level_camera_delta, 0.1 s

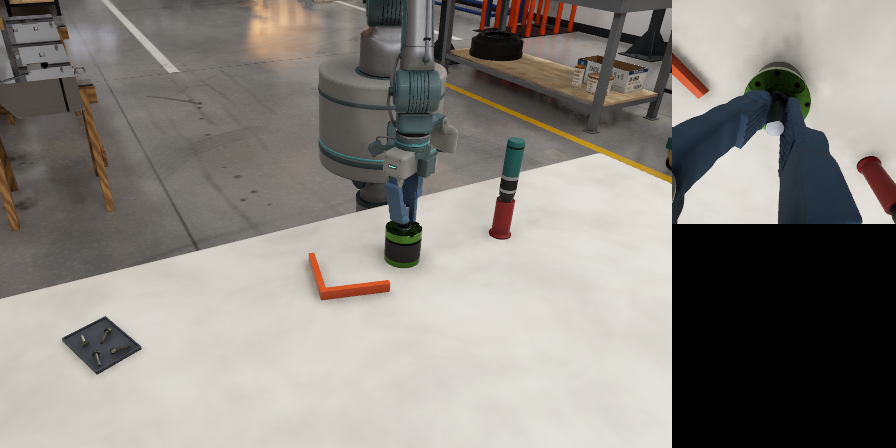R 144 537 964, 0 100 0, 65 0 76, 15. Base. Camera 635, 0 50 87, 100 -1 0

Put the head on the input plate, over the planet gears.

R501502500500500500485 B500500500
